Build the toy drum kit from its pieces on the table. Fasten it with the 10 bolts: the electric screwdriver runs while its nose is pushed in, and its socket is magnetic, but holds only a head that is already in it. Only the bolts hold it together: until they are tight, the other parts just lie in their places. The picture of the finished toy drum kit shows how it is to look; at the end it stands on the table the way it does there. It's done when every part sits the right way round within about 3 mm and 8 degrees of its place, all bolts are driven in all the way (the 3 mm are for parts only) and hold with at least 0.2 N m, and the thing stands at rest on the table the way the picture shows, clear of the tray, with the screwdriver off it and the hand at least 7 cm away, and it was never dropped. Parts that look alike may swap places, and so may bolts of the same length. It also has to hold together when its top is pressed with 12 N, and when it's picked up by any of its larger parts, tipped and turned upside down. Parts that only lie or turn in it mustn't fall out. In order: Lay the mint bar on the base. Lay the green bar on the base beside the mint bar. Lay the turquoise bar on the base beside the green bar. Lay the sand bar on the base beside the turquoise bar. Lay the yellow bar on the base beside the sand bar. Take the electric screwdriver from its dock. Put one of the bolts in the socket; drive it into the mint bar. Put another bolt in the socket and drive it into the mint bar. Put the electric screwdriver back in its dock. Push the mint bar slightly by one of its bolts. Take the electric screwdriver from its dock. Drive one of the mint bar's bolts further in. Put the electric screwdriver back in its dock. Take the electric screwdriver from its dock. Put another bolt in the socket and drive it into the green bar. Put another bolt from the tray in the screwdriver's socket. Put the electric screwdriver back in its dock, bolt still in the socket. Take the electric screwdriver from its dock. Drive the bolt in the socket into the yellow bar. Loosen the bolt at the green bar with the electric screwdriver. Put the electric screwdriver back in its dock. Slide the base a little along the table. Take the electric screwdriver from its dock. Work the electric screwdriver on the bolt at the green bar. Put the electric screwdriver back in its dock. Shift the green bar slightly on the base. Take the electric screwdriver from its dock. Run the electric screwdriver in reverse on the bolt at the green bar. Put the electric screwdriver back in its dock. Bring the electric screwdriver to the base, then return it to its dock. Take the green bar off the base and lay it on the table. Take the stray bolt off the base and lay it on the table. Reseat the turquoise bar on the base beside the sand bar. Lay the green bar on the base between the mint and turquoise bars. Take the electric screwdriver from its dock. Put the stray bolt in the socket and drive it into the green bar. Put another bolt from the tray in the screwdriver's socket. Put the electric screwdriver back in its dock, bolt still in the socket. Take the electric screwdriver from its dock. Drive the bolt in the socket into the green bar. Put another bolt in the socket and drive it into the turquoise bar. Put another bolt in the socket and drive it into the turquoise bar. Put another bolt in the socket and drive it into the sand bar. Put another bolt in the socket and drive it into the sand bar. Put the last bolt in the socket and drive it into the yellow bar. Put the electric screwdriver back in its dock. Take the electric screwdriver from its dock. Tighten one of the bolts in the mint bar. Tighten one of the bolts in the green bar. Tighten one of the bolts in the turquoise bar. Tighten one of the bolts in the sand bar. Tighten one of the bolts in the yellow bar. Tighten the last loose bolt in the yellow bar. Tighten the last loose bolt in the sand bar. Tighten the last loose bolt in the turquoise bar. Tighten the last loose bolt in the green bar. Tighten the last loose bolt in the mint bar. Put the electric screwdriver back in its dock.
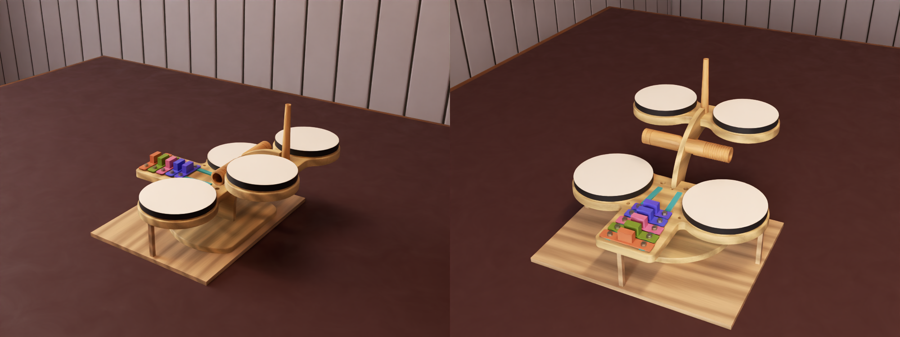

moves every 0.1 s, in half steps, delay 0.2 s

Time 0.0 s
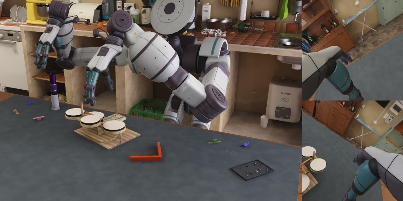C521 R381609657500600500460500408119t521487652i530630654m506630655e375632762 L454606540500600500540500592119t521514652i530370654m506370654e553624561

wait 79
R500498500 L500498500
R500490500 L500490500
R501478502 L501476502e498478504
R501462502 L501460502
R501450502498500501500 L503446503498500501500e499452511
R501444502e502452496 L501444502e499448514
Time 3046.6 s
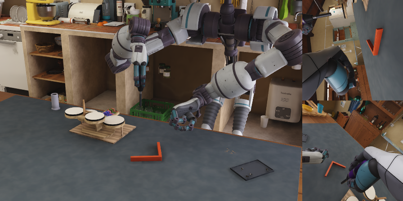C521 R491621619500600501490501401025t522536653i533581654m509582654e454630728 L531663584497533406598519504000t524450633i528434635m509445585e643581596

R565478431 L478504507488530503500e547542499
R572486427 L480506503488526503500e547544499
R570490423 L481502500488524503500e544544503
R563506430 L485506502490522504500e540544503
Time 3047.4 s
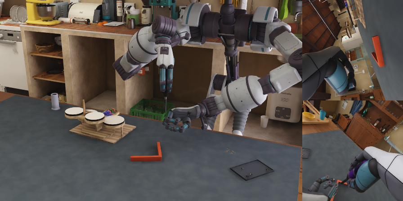C521 R516620591500600501490501401025t522536653i533581654m509582654e469629697 L521664586463516408592521467000t524450633i528434635m509445585e657597596

R507524493 L496502500498506501500
R502512496 L497500499498504501500
R502504499 L498498501
hold
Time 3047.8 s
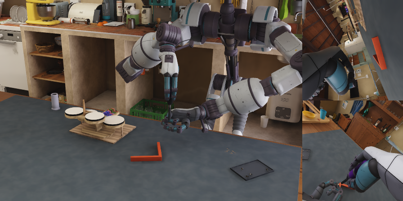C521 R519626588500600501490501401025t522536653i533581654m509582654e471631697 L519664586457514411590520461000t524450633i528434635m509445585e658597596

hold
hold
hold
hold
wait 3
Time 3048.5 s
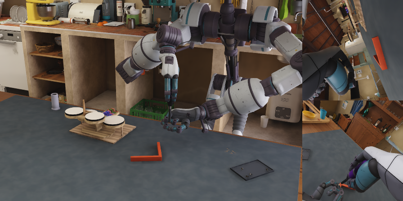C521 R519626588500600501490501401025t522536653i533581654m509582654e471631697 L519664587457513411589520460000t524450633i528434635m509445585e658597596

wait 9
R503502501
R504510502
R504520502
R504526502
R502524503m500486495
R502518503
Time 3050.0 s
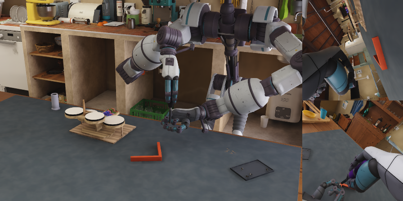C521 R520629588500600501490500401025t522536653i533581654m509582654e471634698 L519664587457513411589520460000t524450633i528434635m509445585e658597596

R500510500 L500498500
R500508500t501528490
R500504500
R500504500
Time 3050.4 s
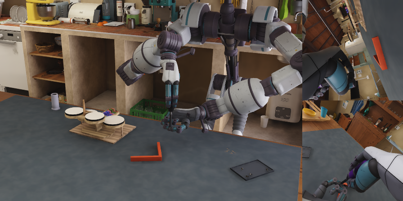C521 R520633588500600501490500401025t521536653i533581654m509582654e471635700 L519664587457513411589520460000t524450633i528434635m509445585e658597596

hold
hold
hold
hold
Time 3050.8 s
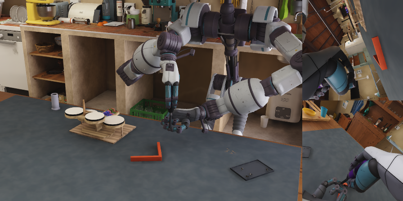C521 R520634588500600501490501401025t521536653i533581654m509582654e471636700 L519664586457513411589520460000t524450633i528434635m509445585e658597596

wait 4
Lt501497499i501503499m500500499
Lm500500498
hold
Lt500497498
hold
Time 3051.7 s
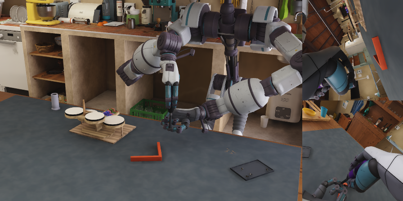C521 R520634588500600500490500401025t521536653i533581654m509582654e471636700 L519664587457513411589520460000t524450633i528435635m509445583e658597596

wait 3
R500496500
R501490502
R501488502
hold
R501498502
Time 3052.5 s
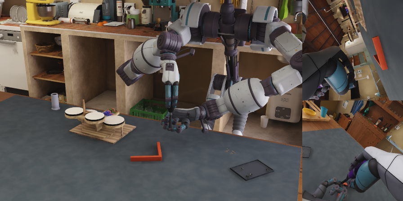C521 R520633588500600501490501401025t521536653i533581654m509582654e471635699 L519664586457513411589520460000t524450633i528435635m509445583e658597596

R501502502 Li500502499
R500504500
R500502500
R502504499
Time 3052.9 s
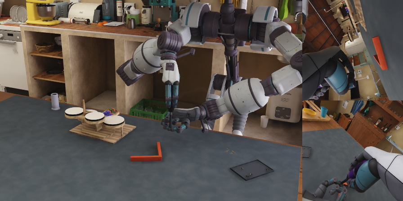C521 R520633588500600501490501401025t521536653i533581654m509582654e471636700 L519664586457513411589520460000t524450633i528435635m509445583e658597596

R502506499
R502510499
R501512502 Lt500496498
R501512502 L498496501501500497500
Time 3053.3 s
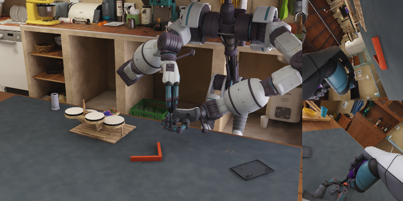C521 R520634588500600500490500401025t521536653i533581654m509582654e471636700 L519664586457513411589520460000t525451633i528435635m509445583e658597597

R501512502 L500496500499500494500
L500494500495500489500
Rt503527490m500485494 L500494500492500484500
L500494500490500480500
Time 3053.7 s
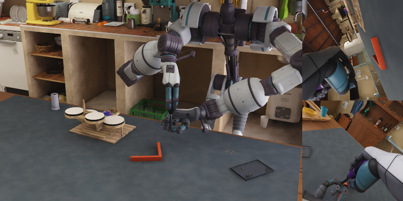C521 R520636588500600500490500401025t521536653i533581654m509582654e472637700 L519665587457514411590515459000t526450633i528435636m509445583e657596596

R499506503 L502496499492500479500e499484498
Rt502528490 L502496499496500490500i500502499e513510502
Rt502529490 L500498500505500508500
L500496500511500521500
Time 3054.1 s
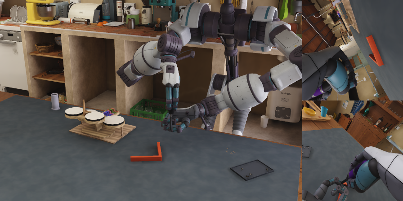C521 R520636588500600500490500401025t522536652i534581654m510582654e472637700 L519664586459513410591502459000t527450633i528436634m509445583e657593596

L501498502512500528500
L501498502512500528500e520546509
L500498500510500524500
R498500501 L500496500
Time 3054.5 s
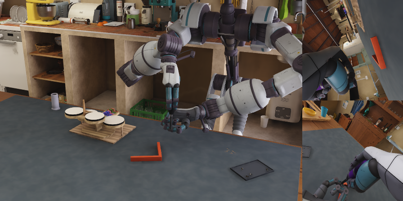C521 R520636588500600500490500401025t522536652i534581654m510582654e471637700 L519664587457514411589522460000t526450633i528436634m509445583e662603598

R499496498 L501498502499500498500t499496498
R499494498 L501496502494500490500
R498494501 L499498503495500489500
R499492503 L499500503497500492500i500502499
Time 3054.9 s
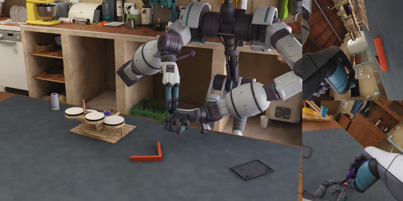C521 R520635588500600500490500401025t522536652i534581654m510582654e472637700 L519664586457513411589524460000t525450633i528436634m509445583e662604598

R500490500
R500488500
R500484500
R501476502
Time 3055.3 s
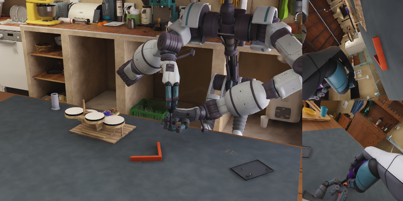C521 R520634588500600501490501401025t522536652i534581654m510582654e471636699 L519664587457513411589520460000t524449633i528436634m509445583e662603598

R501466502
R500464500e495476489 Lt501497499i500501500m500500501
R500470500
R500482500 Lm500500502
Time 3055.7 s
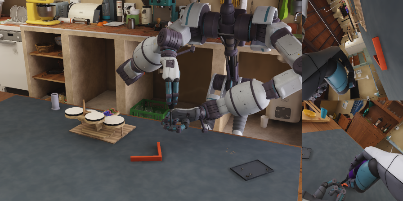C521 R520627588500600500490500401025t522536652i534581654m510582654e471633698 L519664587457513411589520460000t524449633i528436634m509445583e662603598

hold
Lt501498499m500500502
Lm500500502
hold
hold
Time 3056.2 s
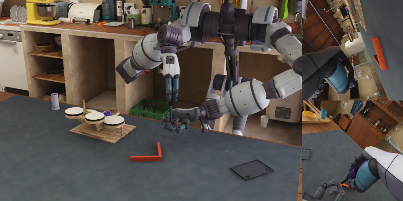C521 R520626588500600501490501401025t522536652i534581654m510582654e471632697 L519664587457514411589520460000t524449633i528436634m509445586e662603598

Lm500500501
Rt503528490m499485494
hold
hold
Rt502529490
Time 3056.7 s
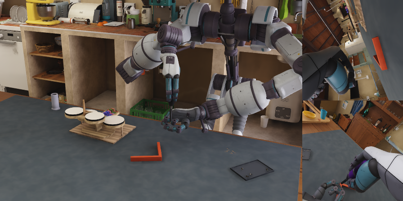C521 R520626588500600501490501401025t522536652i534581654m510582654e471632697 L519664587457514411589520460000t524449633i528436634m509446587e662603598

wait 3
R498496501
R497486507
R491474512
R481462526
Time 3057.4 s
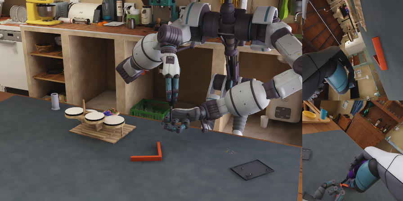C521 R520625589500600501490501401025t523536653i534581654m510582654e471631697 L519664587457514411589520460000t524449633i528436634m509446587e662603598

R469456538
R454458547
R443470552 Li500501500
R430488562t501528490 L502500499500498500500t501500499i500498500m500500502
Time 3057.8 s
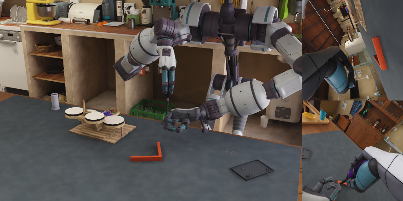C521 R514618595500600500490500401025t523536653i534581654m510582654e466628701 L519664587457513411589520460000t524449633i528436634m509446587e662603598

R426504570 L503498498503494498500t500504500i499494501m500501504
R428512573 L511496495508484497500t500506500i499493501m500501504e491494496
R434518572e461504593 L519494493514470496500i499494501m499500504
R435524569 L530496488523454495500
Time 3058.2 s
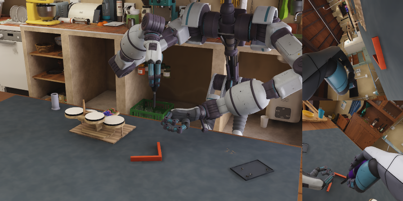C521 R499617609500600500490500401025t522536652i534581654m510582654e457629717 L520664586462516409591520465000t524452633i527431635m509446590e661602597

R435526566 L540492485529442494500i500499500e467506499
R439530564 L550500486534434493500
R441524560 L552496484536430497500e457520503
R439522561502500499500 L554498481537428503500
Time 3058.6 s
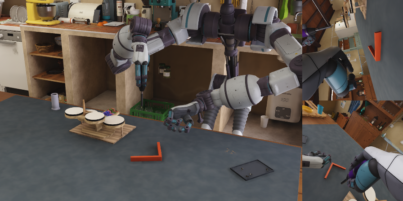C521 R484624625500600500490500401025t522536652i534581654m510582654e451631738 L531664582504538408597519512000t524455633i527428636m508446593e656603597

R436524563 L556500480535428507500e468530508
R432526566 L556502477532428510500
R433526567 L552498474531428516500e478534509
R435532566 L554504473529428520500
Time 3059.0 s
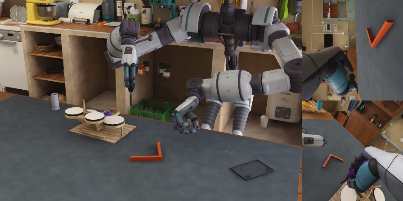C521 R472629636500600501490501401025t522536652i534581654m510582654e448628759 L543665579538558428582516556000t524455633i527428636m508446593e651609599

R434530564 L558504471524428523500
R434528560 L562510471521428527500e508542514
R435526559502502499500 L566516470518428529500
R440522556 L569520471513430532500e525500499
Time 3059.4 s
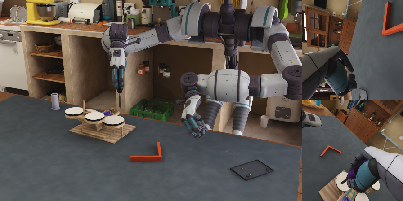C521 R458636650500600501490501401025t522536652i534581654m510582654e447622781 L555667575553577465541512590000t524455633i527428636m508446593e651618601

R447520552 L570526473508430532500e532462487
R451516547501500502500 L567524472503432531500e536454487
R457512541 L568530477499434533500e545478496
R470510528 L570538480495434534500e552498503
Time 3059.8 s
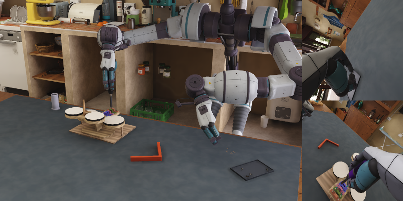C521 R447640661500600501489501401025t522536652i534581654m510582654e447611797 L569672571543590496491509599000t524455633i527428636m508446593e658615600

R483504515 L570538480492432533500e555512508
R493500507e499484510 L570542480487430532500e554518511
L568544481483432529500e551500506
L560536484483438525500e542474500
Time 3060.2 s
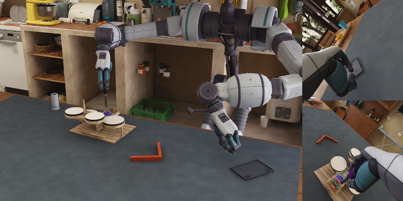C521 R442642665500600501489501401025t522536652i534581654m510582654e448605802 L582681567518598505443506582000t524455633i527428636m508446593e669616602

L553530486484446519500e534464498
L539522490488462515500
L525516494492476510500
L512508497
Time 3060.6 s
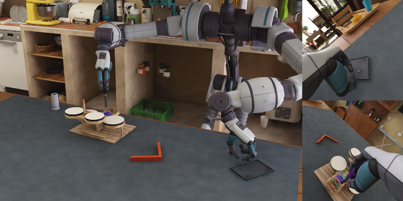C521 R442642665500600502489502401025t522536652i534581654m510582654e448604802 L593688564501600497415503552000t524455633i527428636m508446593e677612602

hold
hold
hold
L500500500
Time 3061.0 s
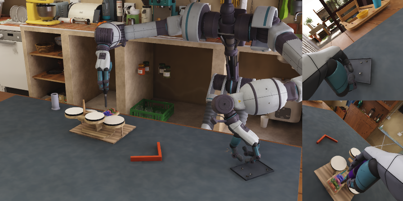C521 R442642665500600502489502401025t522536652i534581654m510582654e448605802 L594689563500600496413502550000t524455633i527428636m508446593e678613603

hold
hold
hold
hold
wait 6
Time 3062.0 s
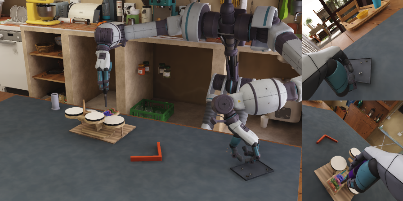C521 R442642665500600502489502401025t522536652i534581654m510582654e448605802 L594689563500600496413502550000t524455633i527428636m508446593e678613602

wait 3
R500500500t501528490
R498502501
R497508502
R495514503
R496516500
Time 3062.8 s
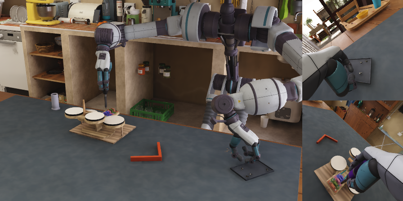C521 R442643665500600502489502401025t522536652i534581654m510582654e448605803 L594689563500600496413502550000t524455633i527428636m508446593e678613602

R497510499
R499504498
hold
hold
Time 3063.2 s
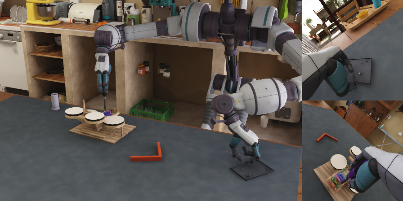C521 R441646665500600502489502401025t522536652i534581654m510582654e448606803 L594689563500600496413502550000t524455633i527428636m508446593e678613602

hold
hold
hold
hold
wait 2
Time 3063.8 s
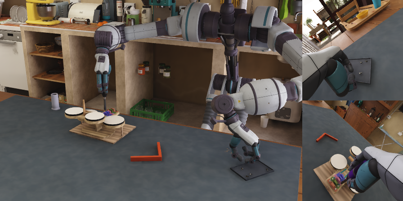C521 R441646665500600502489502401025t522536652i534581654m510582654e448606803 L594689563500600496413502550000t524455633i527428636m508446593e678613602

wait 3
R500500500
hold
R501498502
hold
hold
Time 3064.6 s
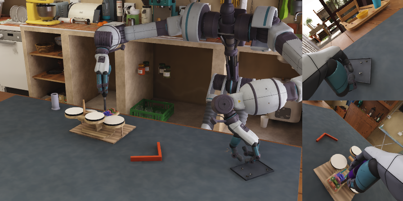C521 R441646665500600502489502401025t522536652i534581654m510582654e448606803 L594689563500600496413502550000t524455633i527428636m508446593e678613602

R502500499
hold
R500498500
hold
